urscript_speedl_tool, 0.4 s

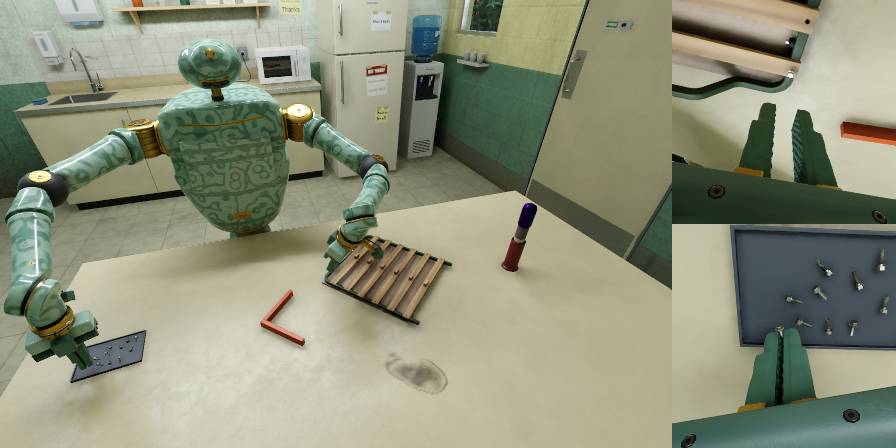R -601 656 442, 2 100 -1, 81 -1 58, 2. L -28 609 700, -35 91 24, -55 0 -83, 15. Base. Camera 692, -2 55 83, 100 3 0

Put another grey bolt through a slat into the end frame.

speedl(in_tool([-0.046, 0.140, -0.050, -0.01, -0.31, -1.47]), a=5) # right
rq_move(244) # right
speedl(in_tool([0.000, 0.000, 0.000, 0.00, 0.00, 0.00]), a=5) # left
rq_move(220) # left
set_base([0.000, 0.000, 0.000])
